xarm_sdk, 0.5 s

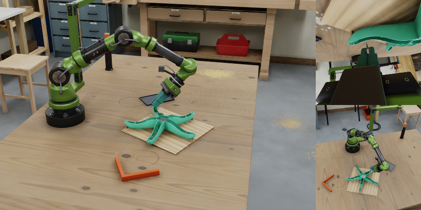R 383 108 70, -62 -34 -71, 49 -87 0, 6. Camera 788 -1380 809, -23 87 -44, 97 25 -1
arm.set_servo_cartesian([382.8, 107.8, 70.2, -179.9, 44.8, 29.3])
arm.set_gripper_position(55)

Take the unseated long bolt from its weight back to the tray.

arm.set_servo_cartesian([368.2, 135.2, 76.4, -179.8, 44.8, 29.3])
arm.set_gripper_position(2)
